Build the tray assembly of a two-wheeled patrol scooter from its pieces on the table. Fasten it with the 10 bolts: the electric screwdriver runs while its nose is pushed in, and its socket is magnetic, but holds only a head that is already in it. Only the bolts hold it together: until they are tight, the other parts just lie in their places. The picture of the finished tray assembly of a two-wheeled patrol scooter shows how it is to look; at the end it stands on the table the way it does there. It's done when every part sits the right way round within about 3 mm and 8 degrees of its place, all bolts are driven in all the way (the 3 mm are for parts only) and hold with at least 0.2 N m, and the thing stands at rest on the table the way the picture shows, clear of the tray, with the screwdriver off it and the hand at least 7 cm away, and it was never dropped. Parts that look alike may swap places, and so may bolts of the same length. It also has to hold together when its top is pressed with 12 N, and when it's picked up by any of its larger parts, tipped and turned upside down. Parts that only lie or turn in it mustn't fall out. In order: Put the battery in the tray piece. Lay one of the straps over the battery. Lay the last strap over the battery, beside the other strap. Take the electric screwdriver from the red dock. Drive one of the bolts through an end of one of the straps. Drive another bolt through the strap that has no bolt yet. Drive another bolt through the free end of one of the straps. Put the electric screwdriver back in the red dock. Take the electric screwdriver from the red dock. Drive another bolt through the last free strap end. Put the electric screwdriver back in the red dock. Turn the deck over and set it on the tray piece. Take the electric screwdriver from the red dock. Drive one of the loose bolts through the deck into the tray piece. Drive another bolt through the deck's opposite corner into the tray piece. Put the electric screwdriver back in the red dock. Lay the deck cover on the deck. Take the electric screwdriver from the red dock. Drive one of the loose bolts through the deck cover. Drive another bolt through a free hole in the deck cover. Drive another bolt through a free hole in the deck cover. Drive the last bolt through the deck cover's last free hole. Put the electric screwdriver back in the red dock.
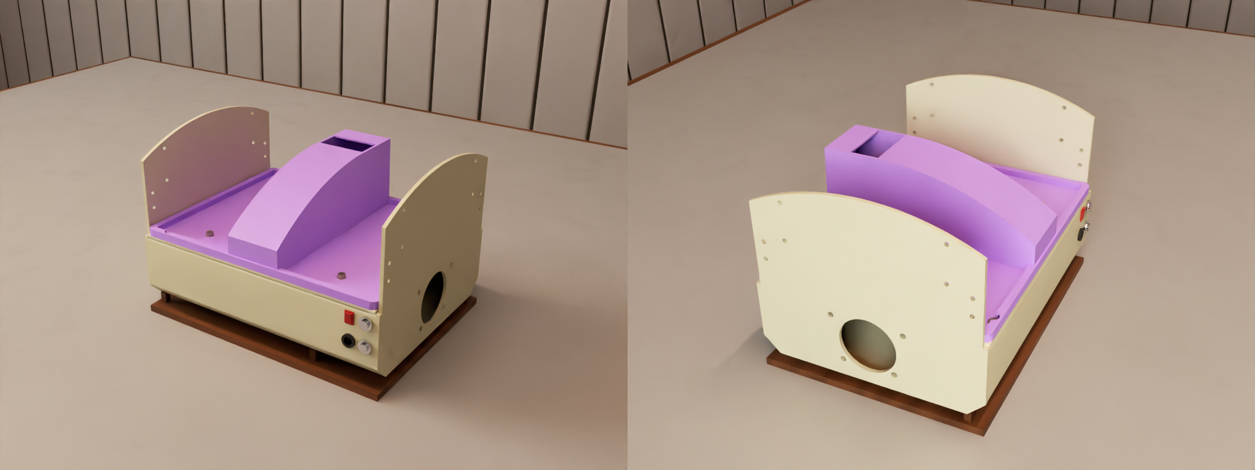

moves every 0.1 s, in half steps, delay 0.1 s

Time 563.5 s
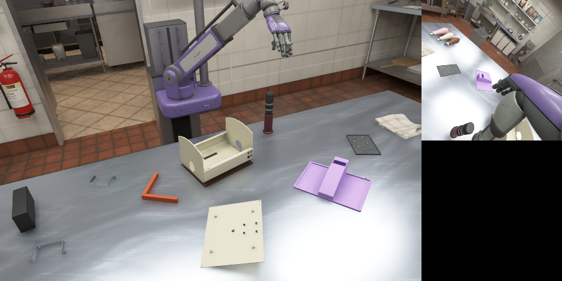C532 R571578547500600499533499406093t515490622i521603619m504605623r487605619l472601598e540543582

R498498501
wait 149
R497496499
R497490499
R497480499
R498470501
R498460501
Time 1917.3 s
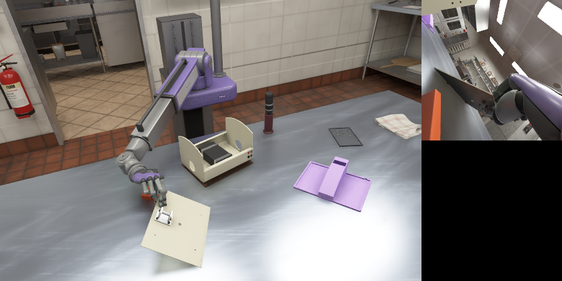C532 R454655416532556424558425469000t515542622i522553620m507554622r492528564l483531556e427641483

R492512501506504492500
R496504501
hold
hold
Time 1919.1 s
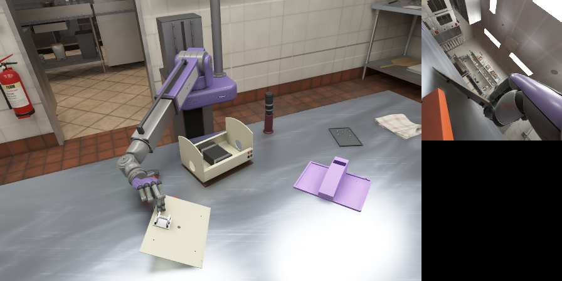C532 R453658414531561427550424458004t515537622i522555620m507557622r492529565l483532556e428641483

R499500496509506497500t500498499i501507502m500504501r500500503l500499504
R499502496511508496500t500494499i501510502m500506501r500500503l500500504
R497502497511508496500i501508501r500500503l500501506
R497502497513508495500t500494499i501511501m499506500r500501503l500500504
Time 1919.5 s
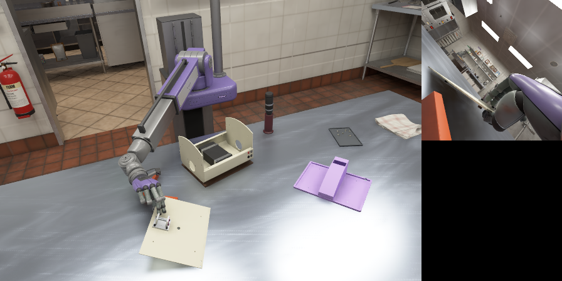C532 R453659413530565430546426451020t515529622i523565622m507563623r492529568l483531560e429640483

R496502495513508495500t500498499m499503500r500501503l500501508
R496502495513510495500t500497499i500508500m500507500r500501503
R496504495511510496500t501498499i500506500m500509501r500501503l500501504
R496504495511510496500t502495500i500508500m500514501r499501503l500501502
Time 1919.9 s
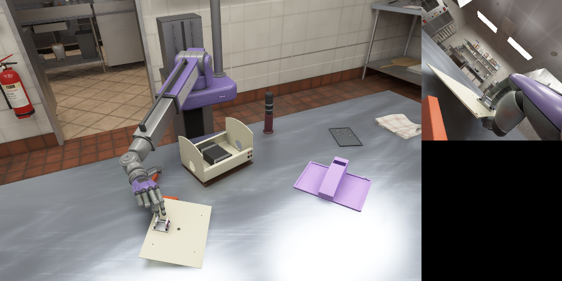C532 R452660412528570434540429441036t513521621i524577623m506566622r492530574l482532567e431639482

R497504492513510495500m500514501r499501503l500501502
R497504492511508496500t503495500i500507500m499517501
R497504492511508496500t503495500i500506500m499516501r500501502l500500502
R496502495511508496500t502493499i500507499m500509500
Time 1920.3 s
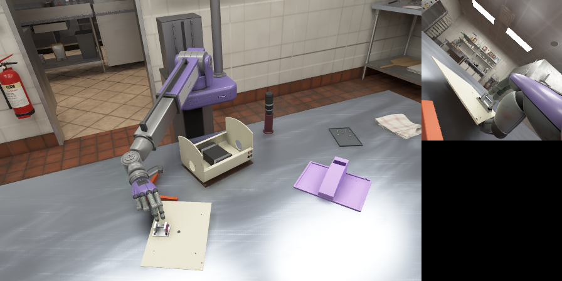C532 R451662411527574439534433434056t516513622i524585623m506584623r491531577l482532569e432638481

R497500497510506499500i500504500m501500500
R499498498506504500500t500498500i500501500m501496500l501500501
R500498500502502499500t499502499i500498500m500496500
Rt499504500i500497500
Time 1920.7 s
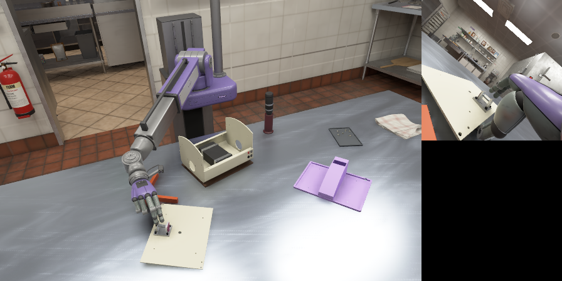C532 R451663410526577441531436430064t516507621i524588623m507583623r491532578l482532570e433637480

Rt499505500i500497500
Rt499506500i500498500
Ri500498500
Rt500506499i500497500
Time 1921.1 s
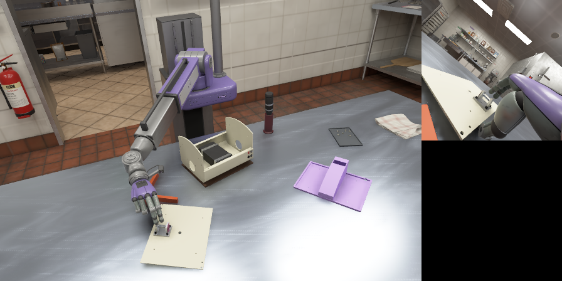C532 R451663410526577441531436430058t515511622i524585623m506582623r491532579l482532570e433637480

Ri500497500
hold
Rt501504500
Rt501503500i500498500m500498500r500499499
Rt501507500i500496500m500496500r500499496l501500498
Rt501501500i500501500m500500501r500500499l500500501
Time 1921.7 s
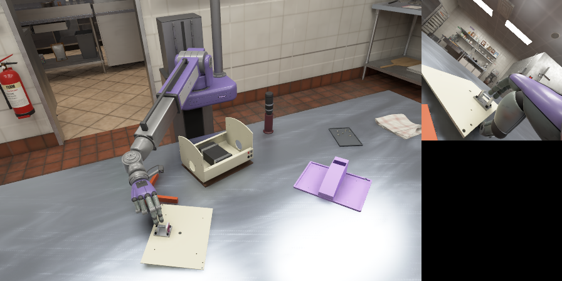C532 R451663410526577441531436430053t514512622i524580623m506580623r491531577l482532569e433637480

Ri500501500m500501500l500500501
Ri500502500m500502500r500500501
Rt501502500
Rt501503500
hold
Rt501504499
R501496502
Rt501505499
hold
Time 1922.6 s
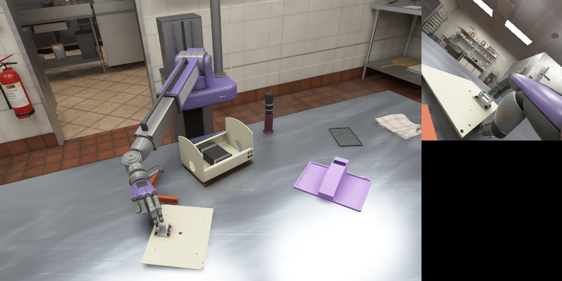C532 R451663410526577441531436430055t515512622i524582623m506582623r491531578l482532570e433637480

Rt501505499
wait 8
Rt501504500
hold
hold
hold
Rt502505499
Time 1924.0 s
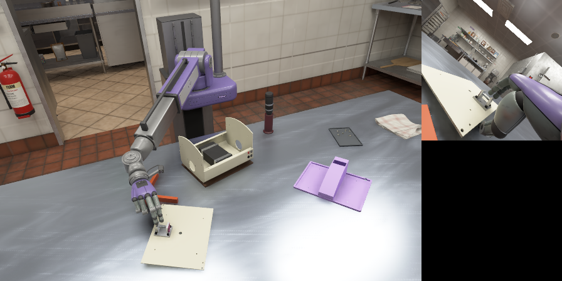C532 R451663410526577441531436430054t515513622i524582623m506582623r491531578l482532570e433637480

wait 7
Rt501504500
hold
Rt500504500
hold
hold
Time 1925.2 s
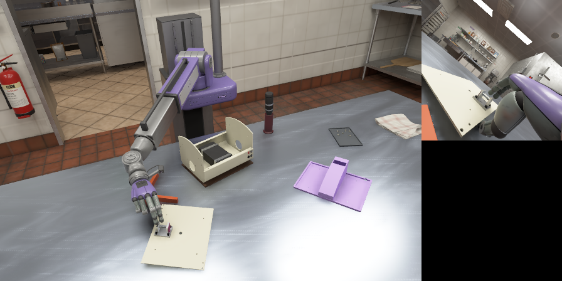C532 R451663410526577441531436430055t515513622i524582623m506582623r491531578l482532570e433637480

hold
Rt501506499
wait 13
R499496503
R496496501
R496496501
R494496502
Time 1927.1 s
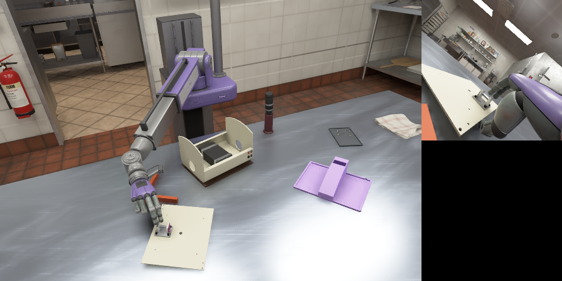C532 R450663410526577441531436430051t515516621i524582623m506582623r491531578l482532570e432637480

R492498503t500499500
R492500503t500497501
R494500502t500496501
R494500502
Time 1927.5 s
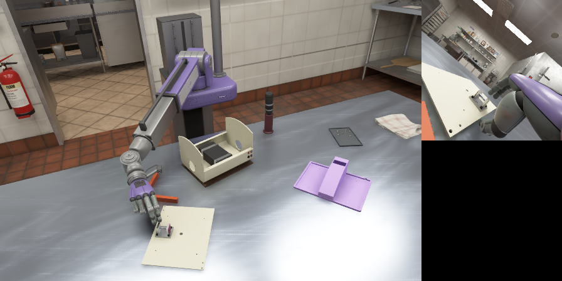C532 R449663410526577441531436430053t515515622i524582623m506582623r491531578l482532570e431637480

R492498503
R492498503
R494498502
R494498502
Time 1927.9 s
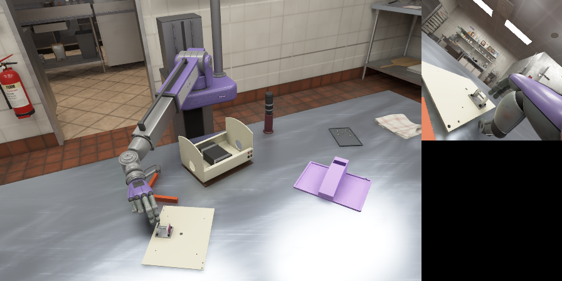C532 R448663410526577441531436430054t515514622i524582623m506582623r491531578l482532570e430637481

R492498501
R490496501
R490494501
R488490502
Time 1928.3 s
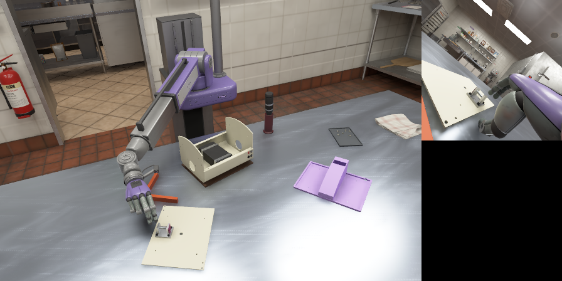C532 R446663410526577441531436430054t515513622i524582623m506582623r491531578l482532570e428637481

R486484503
R484476503
R489464504
R494456502
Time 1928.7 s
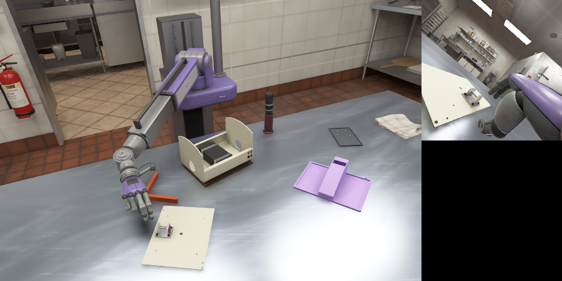C532 R443658411526577441531436430054t515513622i524582623m506582623r491531578l482532570e426633481

R498454501
R499464503
R501478502
hold
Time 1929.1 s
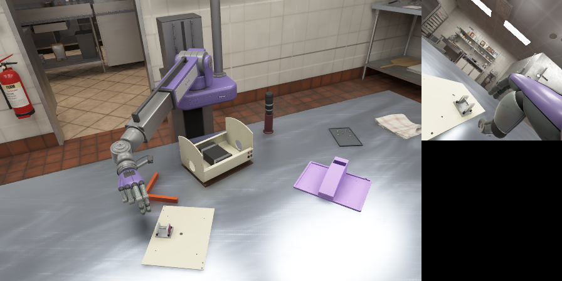C532 R443651411526577441531436430054t515513622i524582623m506582623r491531578l482532570e426627481

hold
hold
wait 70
R499494503
R499472503
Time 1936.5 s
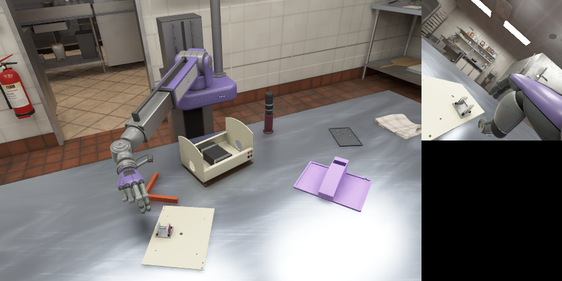C532 R443651411526577441531436430054t515513622i524582623m506582623r491531578l482532570e426627481

R500448500
R500454500
R501476502
hold
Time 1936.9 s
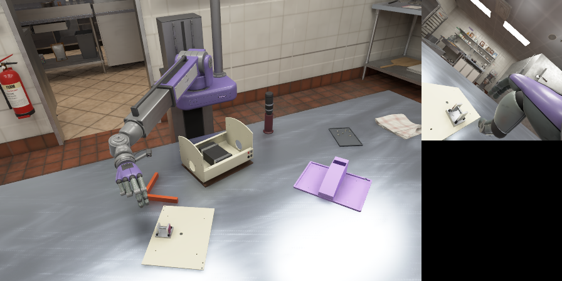C532 R443644411526577441531436430054t515513622i524582623m506582623r491531578l482532570e426620481

hold
hold
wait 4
R500494500
R500484500
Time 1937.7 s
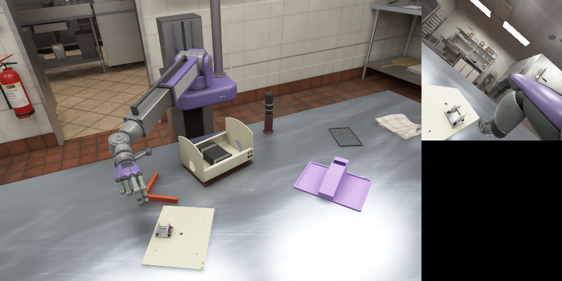C532 R443644411526577441531436430054t515513622i524582623m506582623r491531578l482532570e426620481

R501472502
R501460502
R501448502e500446500
R501438502e500436500
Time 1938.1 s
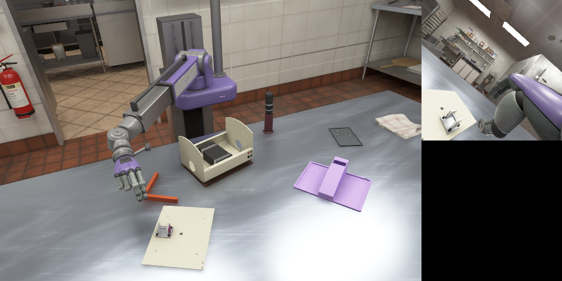C532 R443636411526577441531436430054t515513622i524582623m506582623r491531578l482532570e426614481

R501432502e500428500
R501428502e500422500
R501424502e499418498
R501422502e499414498
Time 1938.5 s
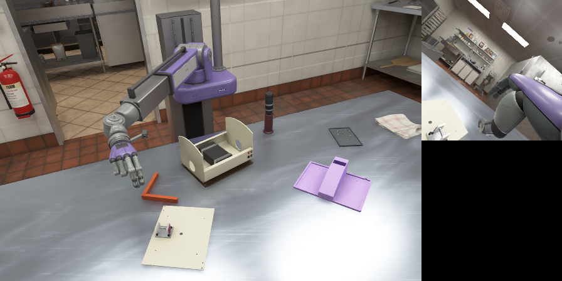C532 R443622411525577441531436430054t515513622i524582623m506582623r491531578l482532570e426600481

R498424501e499416498
R498428501e497418499
R501432502e500420500
R501440502e500428500
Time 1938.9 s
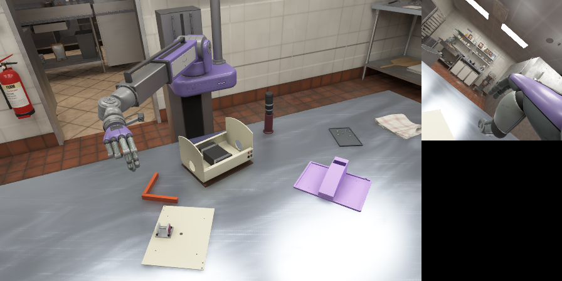C532 R443608411525577442531436429054t515513622i524582623m506582623r491531578l482532570e426586481

R501448502e500436500
R499460503e500446500
R501474502e500460500
R501486502e499472498
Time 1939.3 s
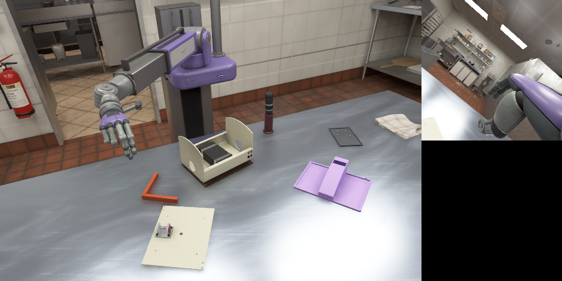C532 R443599411525577441531436429054t515513622i524582623m506582623r491531578l482532570e426578481

Re499482498
Re499488498
hold
hold
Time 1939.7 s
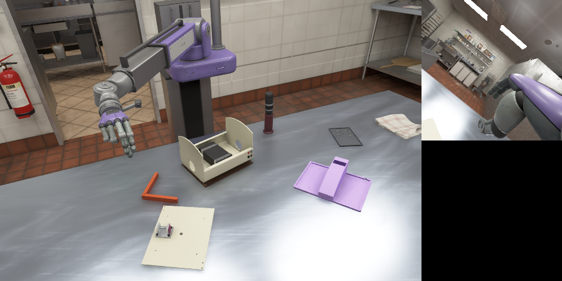C532 R443599411526577441531436430054t515513622i524582623m506582623r491531578l482532570e426576481

hold
hold
hold
hold
hold
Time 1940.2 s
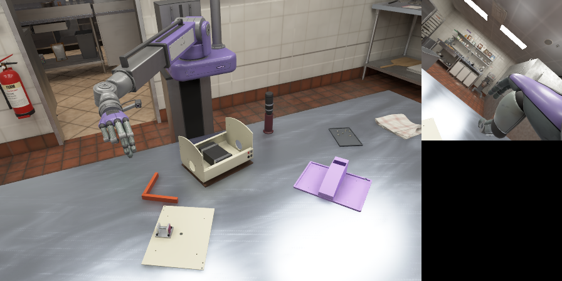C532 R443599411526577441531436430054t515513622i524582623m506582623r491531578l482532570e426576481

B500498500
B500492500
B500481500
R496500499 B500470500
B500460501
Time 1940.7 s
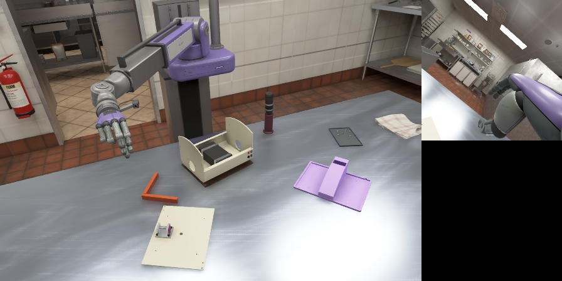C532 R438599409525577441531436430054t515513622i524582623m506582623r491531578l482532570e419576478

B500452501
B500444500
B500439500
B501435501
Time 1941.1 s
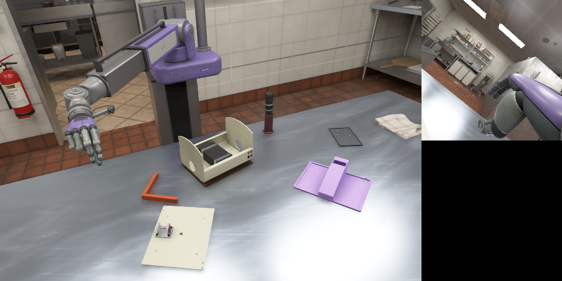C532 R417599401525577441531436430054t515513622i524582623m506582623r491531578l482532570e397576470

B501435501
B500435501
B500439501
B500443500
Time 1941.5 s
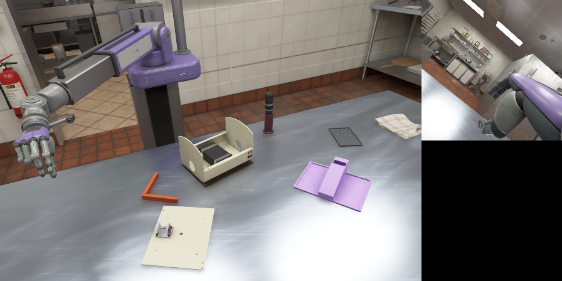C532 R391599391526577441531436430054t515513622i524582623m506582623r491531578l482532570e371576461

B500449500
B500457501
B500466501
B500477500
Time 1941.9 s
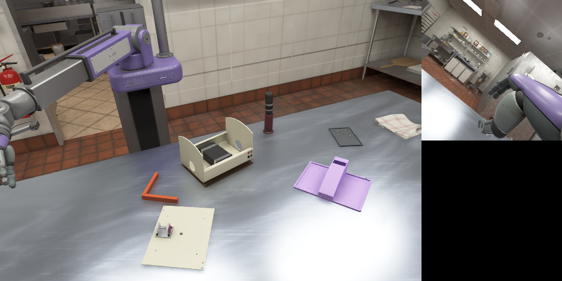C532 R371599384526577441531436430054t515513622i524582623m506582623r491531578l482532570e353576454

B500488500
hold
hold
hold
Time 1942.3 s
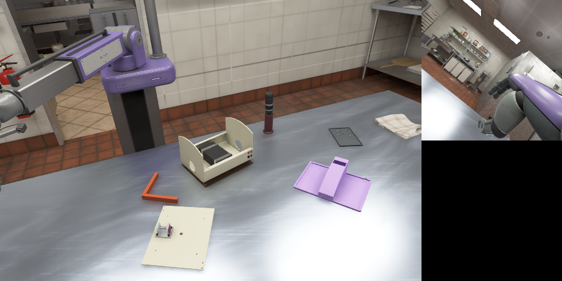C532 R368599383526577441531436430054t515513622i524582623m506582623r491531578l482532570e350576453

hold
hold
hold
hold
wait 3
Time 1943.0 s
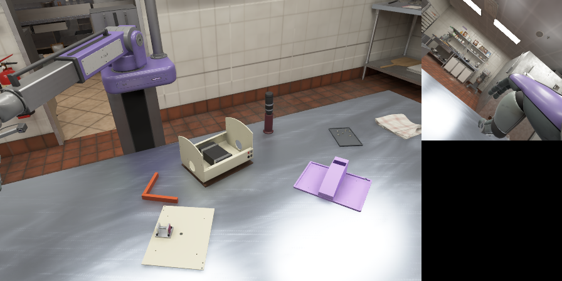C532 R367599383526577441531436430054t515513622i524582623m506582623r491531578l482532570e350576453

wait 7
R503500503
R515506506501496502500
R529514509504490505500
R549526513504484507500
R566538515508478510500
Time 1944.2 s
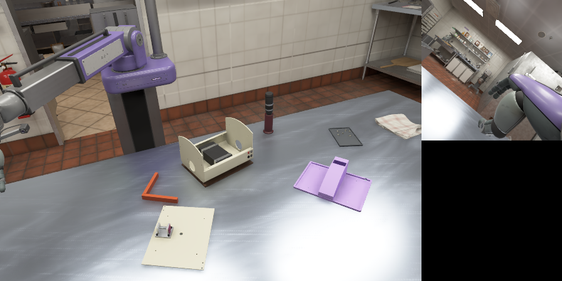C532 R371601384527578444535438430054t515513622i524582623m506582623r491531578l482532570e353578453

R582546519508474512500
R589550520511472513500
R594552521511470513500
R594552521511468513500
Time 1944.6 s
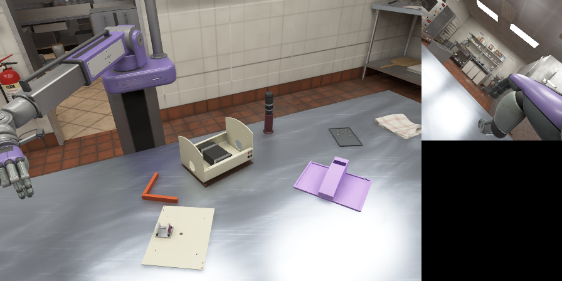C532 R388611387529584454553445435054t515513622i524582623m506582623r491531578l482532570e363582449

R594552521511468513500
R594552523511470513500
R592550524511470513500
R594550523511468513500
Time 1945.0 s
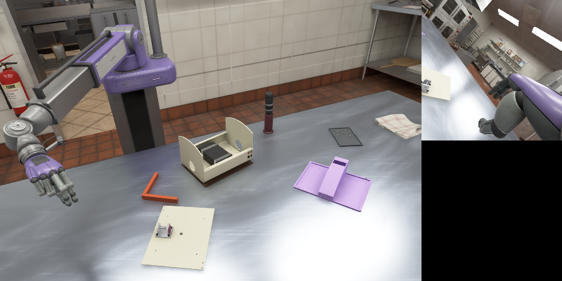C532 R404621391530589465568454443054t515513622i524582623m506582623r491531578l482532570e372586446

R594552523511468513500
R592552522511470513500
R592552524511470513500
R592550524511470513500
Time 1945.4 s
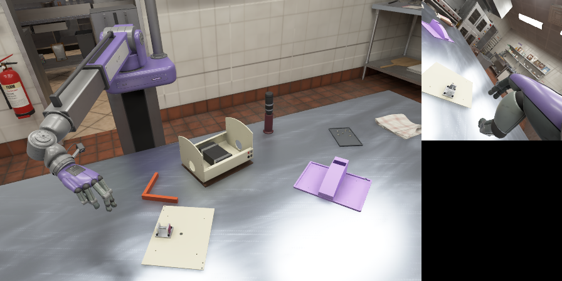C532 R426634396526594479585467458054t515513622i524582623m506582623r491531578l482532570e391592438

R594552523511470513500
R591550520508472512500
R585544520508474512500
R572536518508476510500
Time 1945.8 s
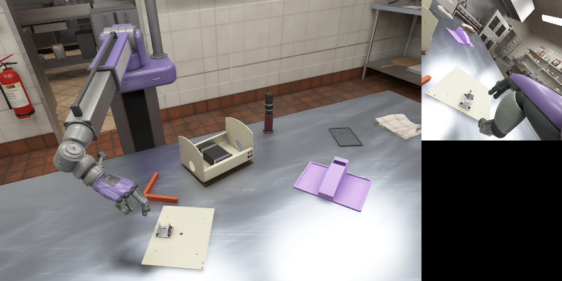C532 R444645401521597490594477474054t515513622i524582623m506582623r491531578l482532570e408598432

R553528514506482506500
R533518510504490505500
R515506506503496501500
hold
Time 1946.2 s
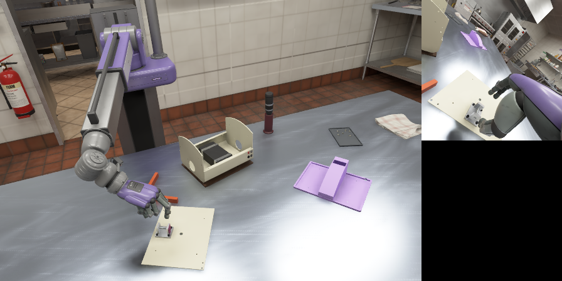C532 R454650403516599496597483484054t515513622i524582623m506582623r491531578l482532570e416600429

hold
hold
R499498503
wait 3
Rt500499500i500501500m500499500
Rt500495501i499506500m499491498
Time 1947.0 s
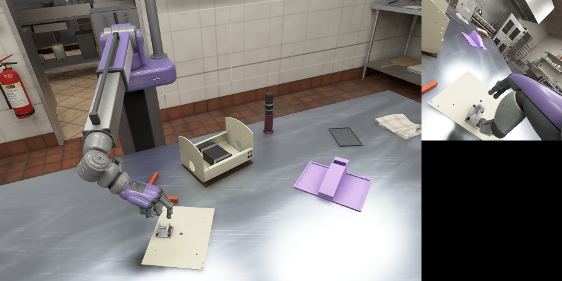C532 R454650403517599497597483484054t515513622i524582623m506582623r491531578l482532570e416600429

Rt500487501i496514498m499476490
Rt500482500i495518496m499464476
Rt500482499i494515496m500466470
Ri495509497m501479475
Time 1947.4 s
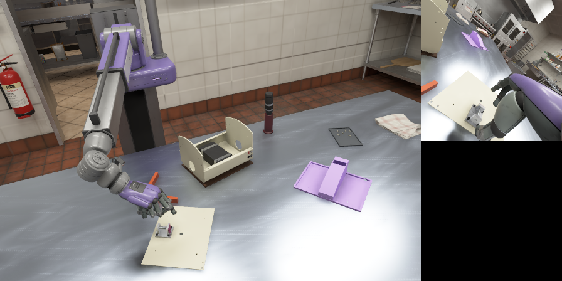C532 R454650403517599497597483484063t515496623i519600620m505546601r491531578l482532570e416600429

Ri497503499m501491487
Rm501497494
hold
hold
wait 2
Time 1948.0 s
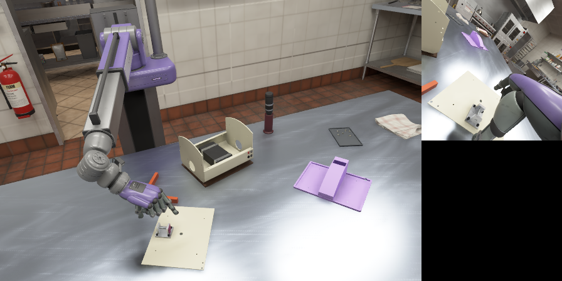C532 R454650403517599497597483484065t515490622i516603619m506537587r491531578l482532570e416600429

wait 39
R500500500t500502500i500499501
R500508500t500505500i500496502
R500522500t500508500i500493502
R500538500t500510500i500491503
R502548499498498501500t500511500i499490503
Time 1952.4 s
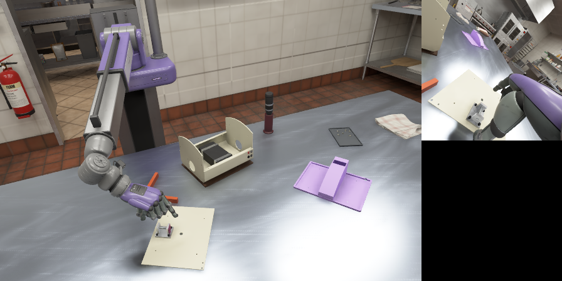C532 R455655403517599497597483484054t515498622i516596621m506537587r491531578l482532570e416604429

R504548501t500511500i499491502
R504538501t500503500i500498500
R503526501t501513499i501488501m500499497r500499497l501500498
R501518502t501525497i502475500m500498496r500499496l502499496
